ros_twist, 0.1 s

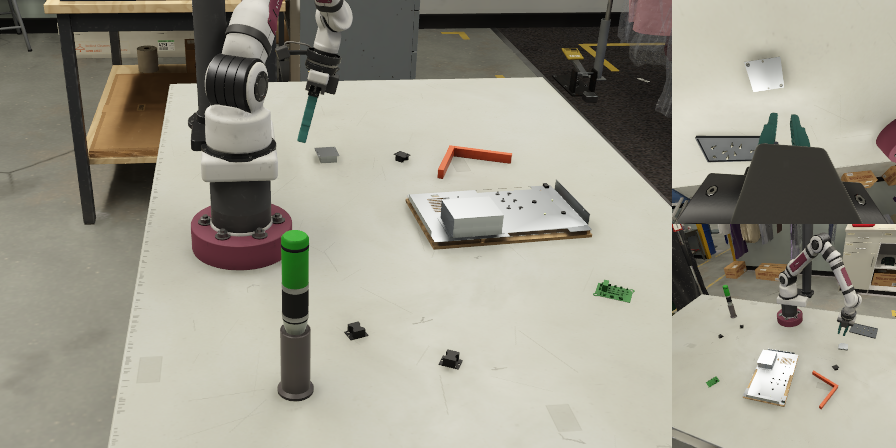R 130 341 822, -25 -9 -96, -13 -98 12, 18. Camera 1 -1324 1496, 11 88 -47, 99 -11 2

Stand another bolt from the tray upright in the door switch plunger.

twist: {linear: {x: -0.181, y: 0.118, z: -0.025}, angular: {x: 0.13, y: -0.46, z: 0.21}}
gripper: {position: 0.018}
